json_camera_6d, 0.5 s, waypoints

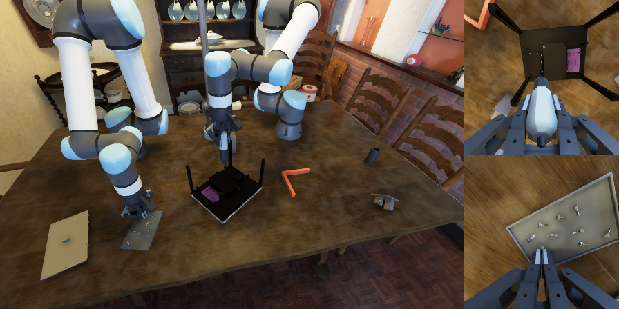R -328 212 759, -2 74 67, -52 56 -64, 2. L -34 -57 779, 2 75 66, -74 46 -49, 32. Camera 1446, 0 -76 -66
{"right": {"position": [-0.328, 0.212, 0.759], "rotation": [0.855, 0.360, -0.373, -0.518, 0.565, -0.643], "gripper": 0.002}, "left": {"position": [-0.034, -0.057, 0.779], "rotation": [0.667, 0.481, -0.570, -0.745, 0.455, -0.488], "gripper": 0.032}}

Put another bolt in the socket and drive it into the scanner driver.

{"right": {"position": [-0.328, 0.203, 0.752], "rotation": [0.856, 0.360, -0.372, -0.517, 0.566, -0.642], "gripper": 0.000}, "left": {"position": [-0.034, -0.055, 0.781], "rotation": [0.667, 0.479, -0.571, -0.745, 0.453, -0.490], "gripper": 0.023}}
